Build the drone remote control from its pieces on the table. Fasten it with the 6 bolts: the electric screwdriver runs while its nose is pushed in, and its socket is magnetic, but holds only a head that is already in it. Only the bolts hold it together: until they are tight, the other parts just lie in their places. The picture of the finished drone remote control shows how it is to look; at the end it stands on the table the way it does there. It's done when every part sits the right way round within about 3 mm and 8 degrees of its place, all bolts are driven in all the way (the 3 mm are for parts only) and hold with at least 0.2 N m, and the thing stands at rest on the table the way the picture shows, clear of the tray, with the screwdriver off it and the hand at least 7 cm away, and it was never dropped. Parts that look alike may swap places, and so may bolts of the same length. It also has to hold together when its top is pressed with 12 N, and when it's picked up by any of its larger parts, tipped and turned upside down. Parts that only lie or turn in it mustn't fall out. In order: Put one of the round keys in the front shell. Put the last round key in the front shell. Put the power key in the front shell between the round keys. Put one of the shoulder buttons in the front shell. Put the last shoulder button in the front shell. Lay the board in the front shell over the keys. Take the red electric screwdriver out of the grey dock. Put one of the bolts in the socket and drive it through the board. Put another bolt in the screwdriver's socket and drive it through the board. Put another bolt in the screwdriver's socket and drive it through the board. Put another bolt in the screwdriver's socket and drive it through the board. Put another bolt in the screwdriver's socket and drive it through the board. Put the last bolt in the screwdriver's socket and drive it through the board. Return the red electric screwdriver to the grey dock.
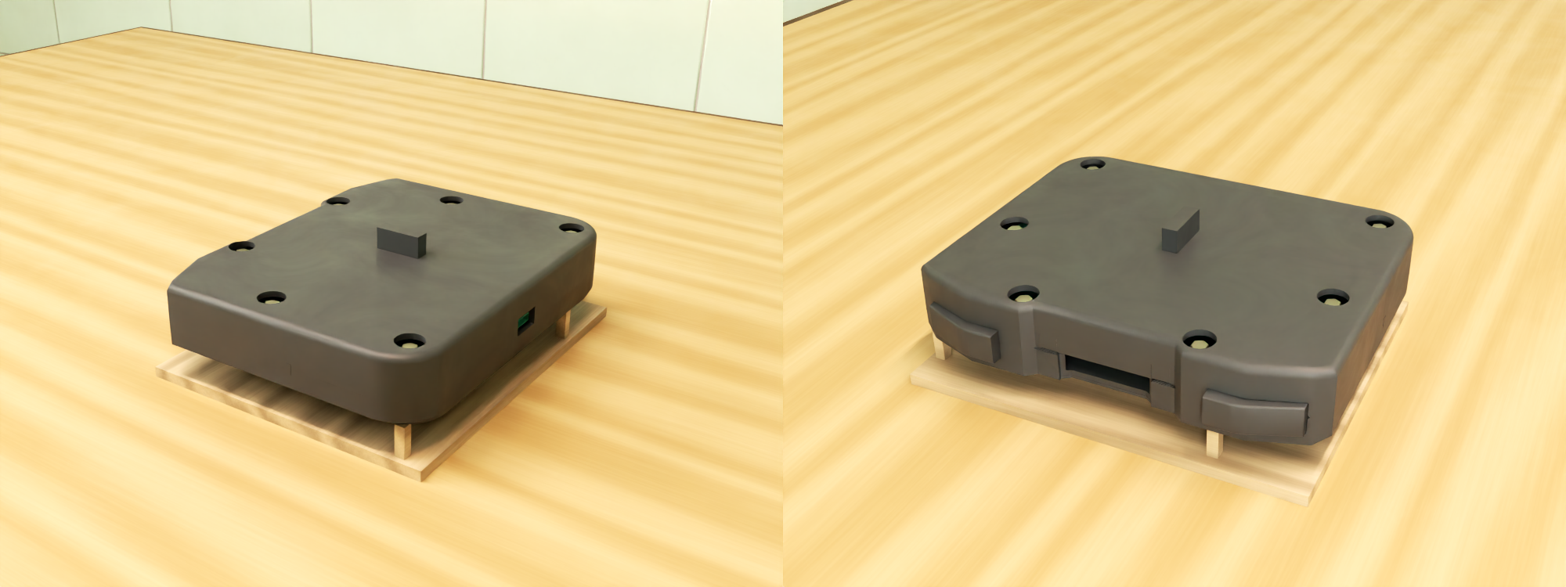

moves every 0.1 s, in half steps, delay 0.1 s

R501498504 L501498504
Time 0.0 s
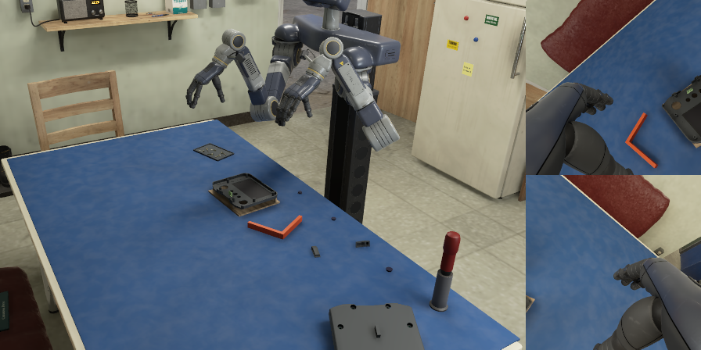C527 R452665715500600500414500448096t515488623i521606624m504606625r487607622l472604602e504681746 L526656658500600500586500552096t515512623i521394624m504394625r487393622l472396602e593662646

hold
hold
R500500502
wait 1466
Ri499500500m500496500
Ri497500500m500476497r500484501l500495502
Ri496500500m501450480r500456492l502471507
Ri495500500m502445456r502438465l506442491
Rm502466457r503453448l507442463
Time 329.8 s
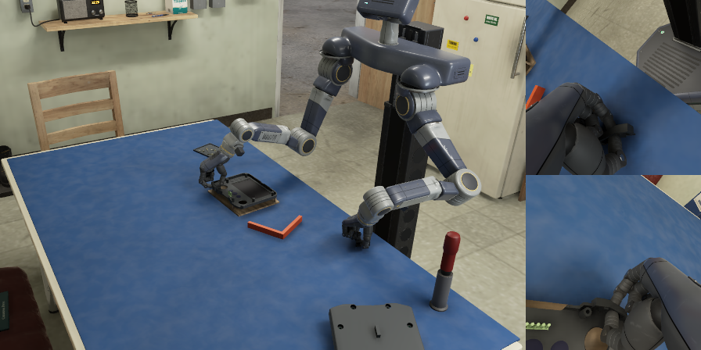C527 R457736685501600495403500477000t518534606i519554608m507544567r490542560l479541554e540712740 L579742607502600492529492405000t518465606i519446607m507456572r490460563l479461557e651692615

Li500503499m500500497l500500498
Lm500500497r500499498l500499498
hold
Lr500499499l500499499
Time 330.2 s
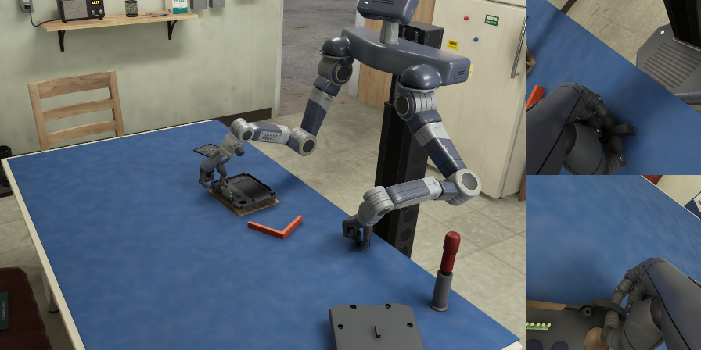C527 R457736685501600495403500477000t518534606i519554608m507544567r490542560l479541554e540712740 L579742607502600492529492405000t518465606i519446608m507456568r490460560l479460555e651692615

Lr500499499
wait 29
Rt500502499i500499500
Rt500501500
Rt500499500i500501500
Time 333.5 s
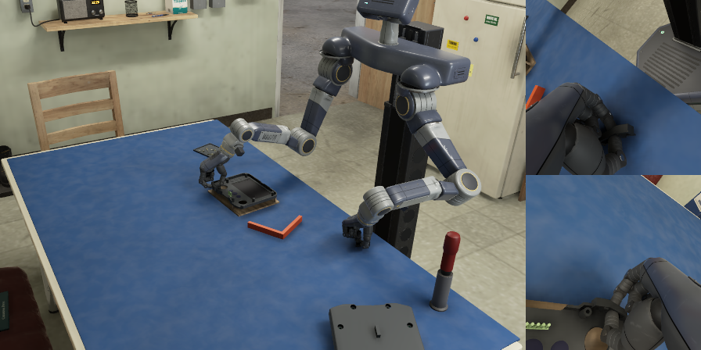C527 R457736685501600495403500477000t518534606i519554608m507544567r490542560l479541554e540712740 L579742607502600492529492405000t518465606i519446608m507456567r490458559l478459554e651692615

Rt500497500i500503500
hold
hold
Rt500496500i499508500m500500503r500500502l500500502
Rt500498500m500500505r500498503
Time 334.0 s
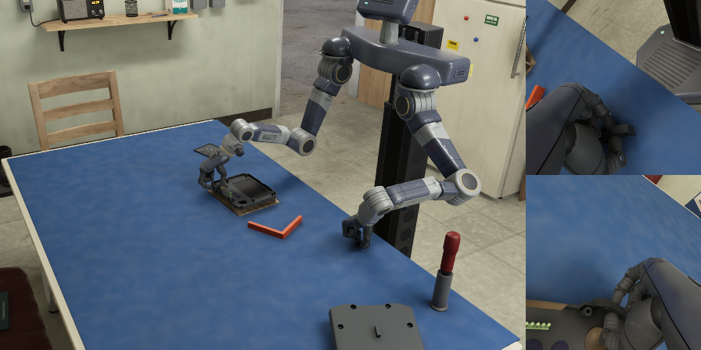C527 R457736685501600495403500477004t517531606i519557608m507544567r490542560l479541554e540712740 L579742607502600492529492405000t518465606i519446608m507456567r490458559l478459554e651692615

Ri499506500m500500505r500498503
Rm500500504r500499503l500500502
R502498502
R502494502r500500502 L502496502
R500488502r500500502l500499501 L502492502
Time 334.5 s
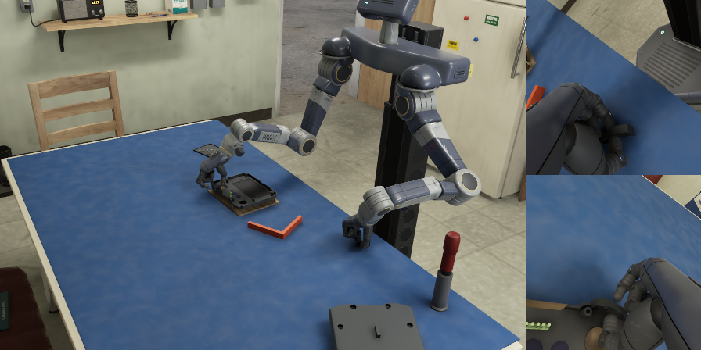C527 R457736685501600495403500477009t517530606i518564608m507543573r490540564l478541558e540712740 L579742607502600492529492405000t518465606i519446608m507456567r490458559l478459554e651692615

R500482502 L502488502
R500476502 L501484504500498500500
R500470500l500499501 L499478504500496500500
R500466500502500500500 L491472506500494500500
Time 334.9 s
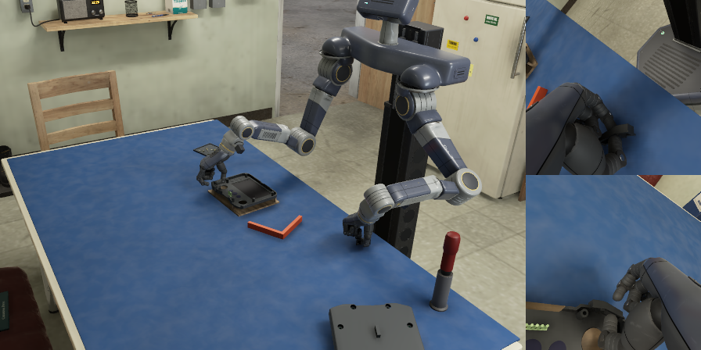C527 R457732685501600495403500477009t518530606i518564608m507543574r490540566l478540559e539711740 L579740607502600492530492405000t518465606i519446608m507456567r490458559l478459554e651692615

R498466500502500498500 L480472512500486500500e494494491
R496470499503500495500l501500500 L466476516502478500500
R496474501503500495500 L455476521502472502500
R496478501503500495500 L448476526502466502500
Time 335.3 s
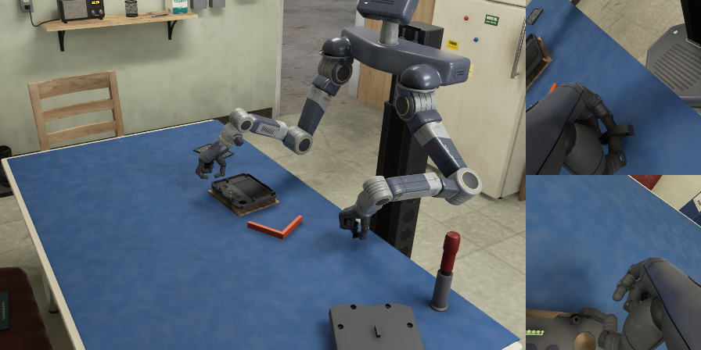C527 R457725685503600496403502477009t518530606i518564608m507543574r490540566l478539559e535709737 L575735609503600493539492408000t518465606i519446608m507456567r490458559l478459554e650691614

R498480502505500495500 L446480526502464502500
R500482502505500495500 L446484524502462502500
R500484500503500495500 L446486524502462502500
R498486500503500495500 L446488526502462502500
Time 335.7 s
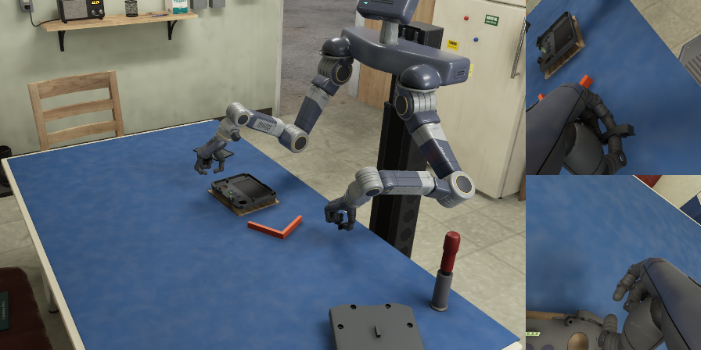C527 R456721685506600500403506477009t518530606i518564608m507543574r490540566l479539559e531706735 L563731614504600496562494422000t518465606i519446608m507456567r490458559l478459554e646694614

R498486500505500495500 L446488526500462502500
R498486498505500495500 L446488526502462502500e478508500
R498486498503500495500 L446488524502462502500
R500490500503500495500 L445490522502462502500
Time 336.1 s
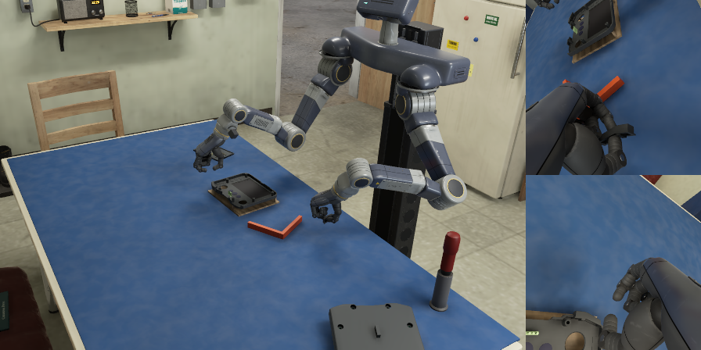C527 R456718684510599503403510478009t518530606i518564608m507543574r490540566l479539559e528703733 L551728620504600499582496443000t518465606i519446608m507456567r490458559l478459554e641697615

R500490498504500497500 L446490524502462502500
R500490498506500497500 L446488526500462502500
R500490500503500495500 L447488530500462502500
R498490500503498495500 L447490530502462502500
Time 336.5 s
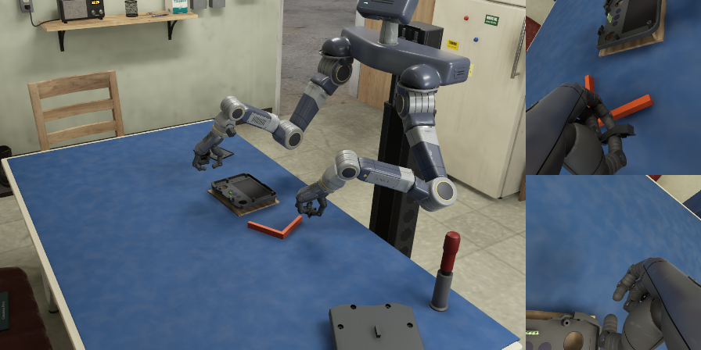C527 R456716684513599506403514478009t518530606i518564608m507543574r490540566l479539559e525700731 L538726625503600501595497469000t518465606i519446608m507456567r490458559l478459554e633699615

R498492500503500495500 L446492528502460502500
R498492500504500497500 L446494528502460502500
R498492500504500497500 L448494528502462502500
R498490498504500497500 L448492528502462502500
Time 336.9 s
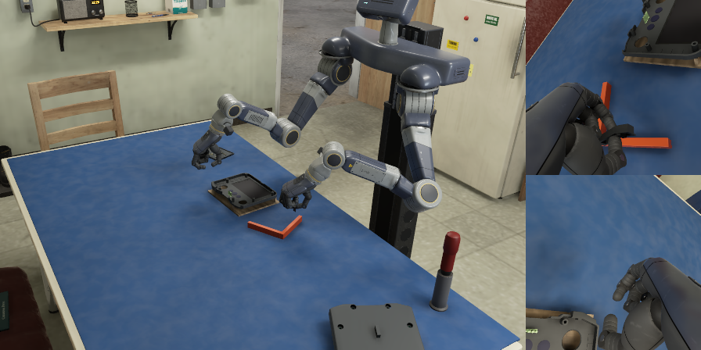C527 R455715683516598509404518478009t518530606i518564608m507543574r490540566l479539559e523698729 L526724631502600503600498498000t518465606i519446608m507456567r490458559l478459554e623701616

R500490498504500497500 L446492526502462502500
R500492498504500497500 L444492527502462502500e431488501
R500492498504500497500 L444492527500462502500
R500494500504500497500 L446494524500462502500
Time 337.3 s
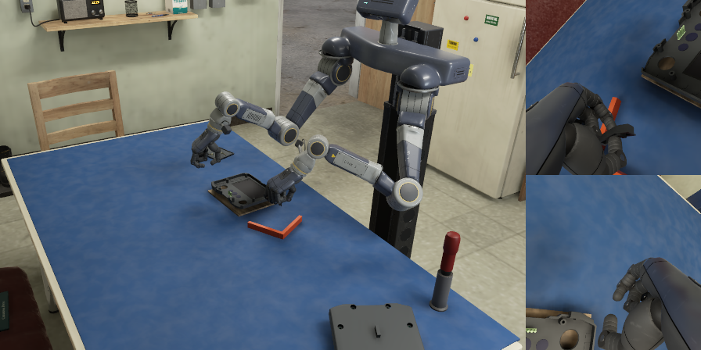C527 R455713683518598511404520479009t518530606i518564608m507543574r490540566l479539559e521695728 L514723637500600506596499526000t518465606i519446608m507456567r490458559l478459554e609700617

R500492500502500498500 L448496526502462502500
R500492500502500498500 L446494528502462502500
R500494500504500497500 L444496529502462502500
R500494500504500497500 L444500527502460502500
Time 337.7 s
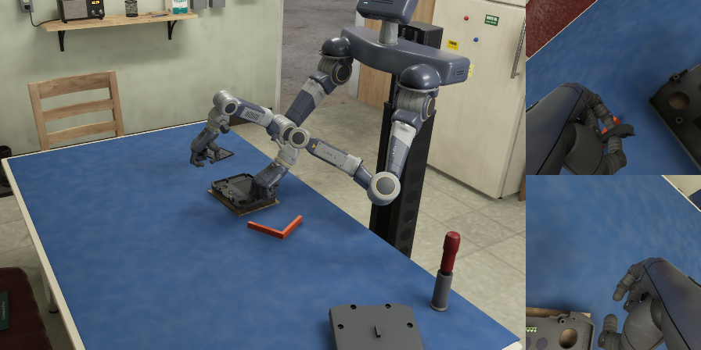C527 R454712683521597513405523479009t518530606i518564608m507543574r490540566l479539559e520693726 L501722643497600507585499553000t518465606i519446608m507456567r490458559l478459554e593697621

R500492500 L446504526502460502500
R500494500502500498500 L450508526502464502500e433472535
R502494500504500497500 L455512523500468502500
R502494500 L460516516500472502500
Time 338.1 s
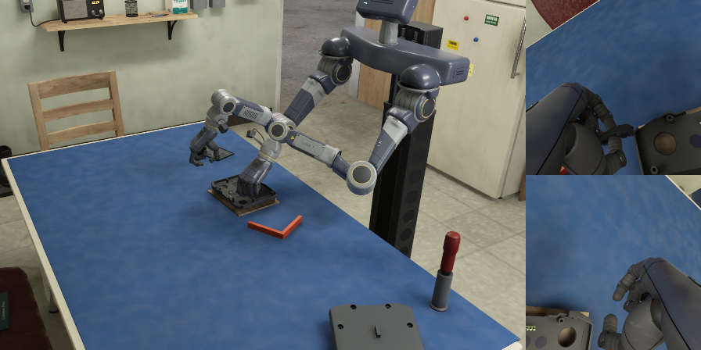C527 R454711682522596515405525480009t518530606i518564608m507543574r490540566l479539559e518692725 L489723649494600508566498575000t518465606i519446608m507456567r490458559l478459554e578692629

R502494500 L470524514502478500500
R502496500 L482530512502484500500
L493530505
L500526502
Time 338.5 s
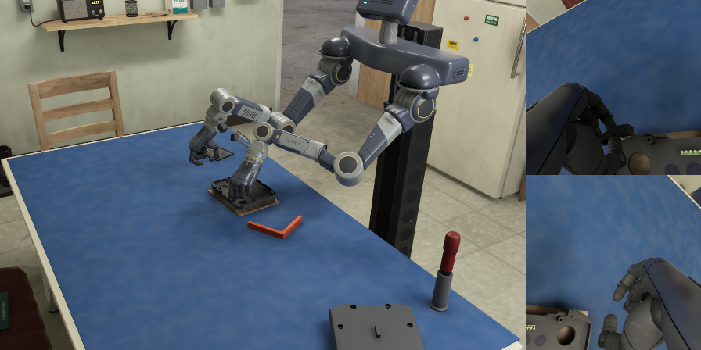C527 R454710682523596516406526480009t518530606i518564608m507543574r490540566l479539559e518691725 L481728652493599507552497585000t518465606i519446608m507456567r490458559l478459554e570689636

L504514499
hold
hold
hold
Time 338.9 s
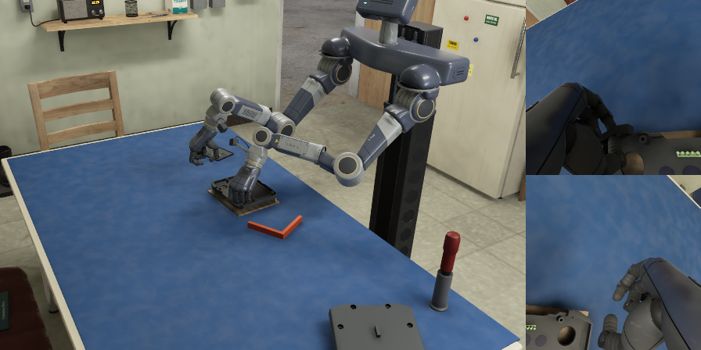C527 R454710682523596516406526480009t518530606i518564608m507543574r490540566l479539559e518691725 L481732652493599507552498586000t518465606i519446608m507456567r490458559l478459554e570690637

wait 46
L502502502500500502500
L500508502501502504500
L500510500
L502508498
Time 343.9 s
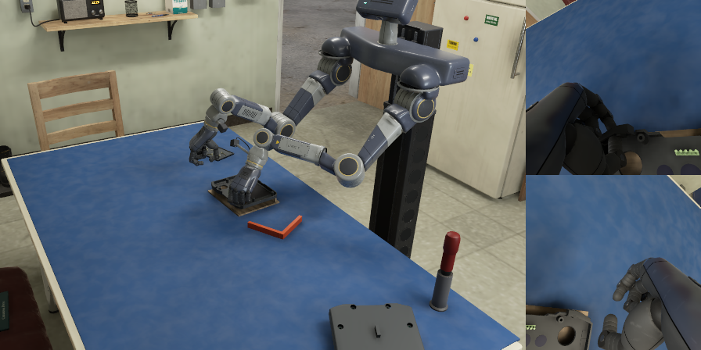C527 R454710682523596516406526480009t518530606i518564608m507543574r490540566l479539559e518691725 L481733652491599508552498585000t518465606i519446608m507456567r490458559l478459554e571691637

L502506498
L502504498498500498500
L500504500493500495500
L500504500488500492500
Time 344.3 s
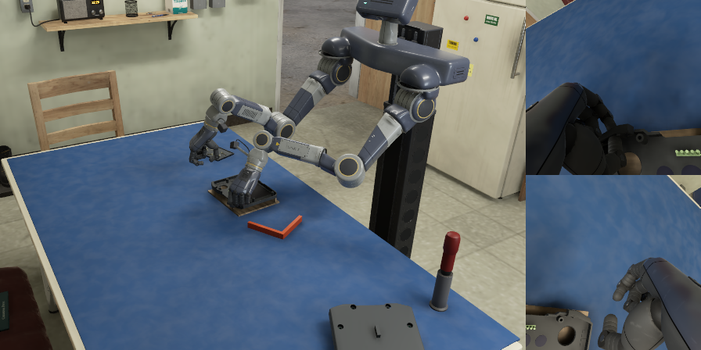C527 R454710682523596516406526480009t518530606i518564608m507543574r490540566l479539559e518691725 L481735652492599506553499585000t518465606i519446608m507456567r490458559l478459554e571691637

L500502502488500492500
L500500502491500494500
L500502502493500495500
L500504500
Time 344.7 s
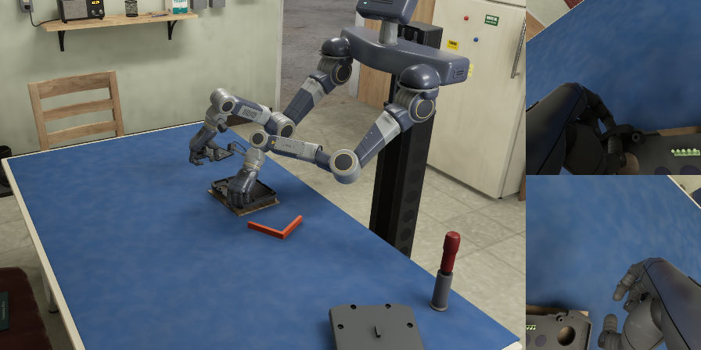C527 R454710682523596516406526480009t518530606i518564608m507543574r490540566l479539559e518691725 L481736652498600499553502585000t518465606i519446608m507456567r490458559l478459554e568689640

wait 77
Lt500497499
Lt500499500i500501500
Lt500501500i500499500
L502502502t500502500i500498500
Lt500503501i500497500
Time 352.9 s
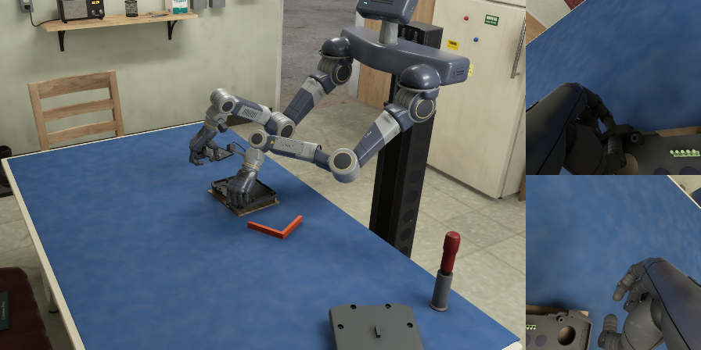C527 R454710682523596516406526480009t518530606i518564608m507543574r490540566l479539559e518691725 L480736651498600498553503585000t518466606i519446608m507456567r490458559l478459554e567689640

Lt500502500
L502498500t500503500i499497500
Lt500506500i499493500m500500503r500501503l500501502
Lt500503500i499493500m500500505r500502503l501502503
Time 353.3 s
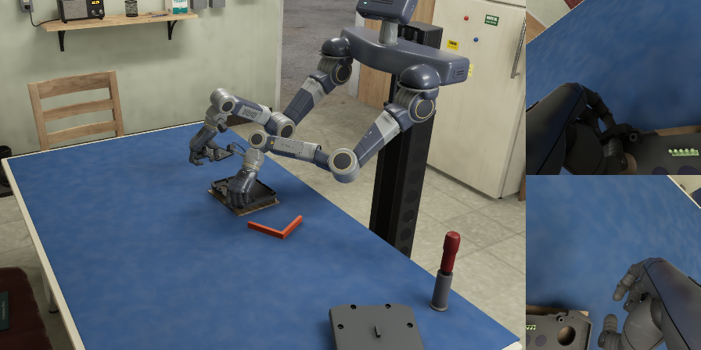C527 R454710682523596516406526480009t518530606i518564608m507543574r490540566l479539559e518691725 L480736652498600498553503585004t518468606i519443608m507456567r490458559l478459554e567689641

Lt500501500m500500506r500502504
Lt500499500r500501503l501501503
L502496500m499500503l500500502
L502490502t500499500r500500502
